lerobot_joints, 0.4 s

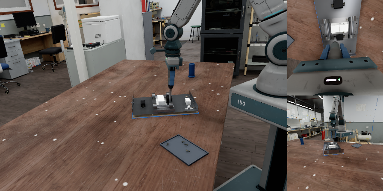R joints 65 25 5 123 -1 29 -29, 274 -369 142, 5 -4 -100, -51 -86 1, 34. Torso joints 524. Base. Camera 864 394 497, -45 -80 -40, -85 52 -7
{"j1.pos": 64.8, "j2.pos": 25.3, "j3.pos": 4.9, "j4.pos": 122.9, "j5.pos": -1.4, "j6.pos": 28.6, "j7.pos": -28.8, "grip.pos": 31, "t1.pos": 523.6, "forward.pos": 0.0, "left.pos": 0.0, "turn_left.pos": 0.0}

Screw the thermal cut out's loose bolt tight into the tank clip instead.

{"j1.pos": 63.0, "j2.pos": 27.2, "j3.pos": 4.2, "j4.pos": 119.0, "j5.pos": -3.5, "j6.pos": 33.8, "j7.pos": -28.7, "grip.pos": 0, "t1.pos": 523.5, "forward.pos": 0.0, "left.pos": -0.1, "turn_left.pos": 0.0}
